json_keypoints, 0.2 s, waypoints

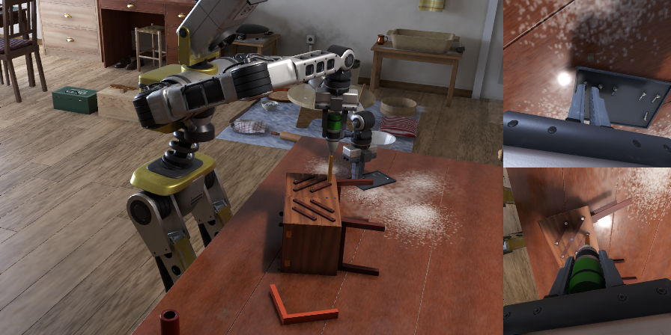R 430 73 308, 0 0 -100, 92 40 0, 37. L 391 429 19, 0 0 -100, 53 85 0, 9. Base. Camera 987 -1352 885, -45 79 -41, 86 50 2
{"right": {"points": [429.9, 72.9, 428.3, 404.1, 61.2, 308.3, 456.0, 83.8, 308.3]}, "left": {"points": [391.7, 429.5, 139.3, 399.1, 441.6, 19.2, 383.8, 417.3, 19.3]}, "base": [0.0, 0.0, 0.000]}

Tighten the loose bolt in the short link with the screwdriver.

{"right": {"points": [429.0, 73.5, 427.3, 420.1, 69.0, 307.3, 438.4, 77.1, 307.3]}, "left": {"points": [391.2, 429.6, 135.4, 398.9, 441.9, 15.4, 383.2, 417.1, 15.5]}}
